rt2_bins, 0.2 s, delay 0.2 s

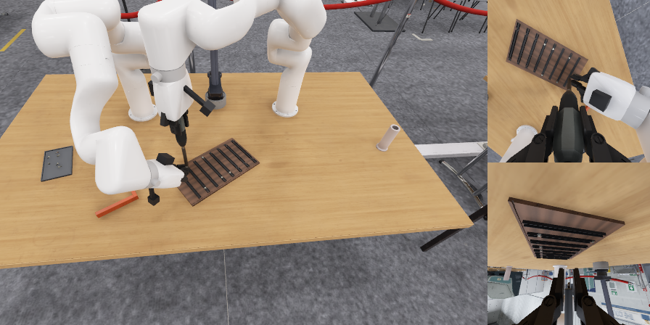R 490 -128 864, -57 48 -67, -64 -77 0, 12. L 472 -110 1051, -2 0 -100, 88 -47 -2, 30. Camera 1005 -18 1514, -63 11 -77, 11 99 6

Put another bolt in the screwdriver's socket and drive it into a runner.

0 126 128 126 126 127 126 229 122 132 129 128 128 128 255
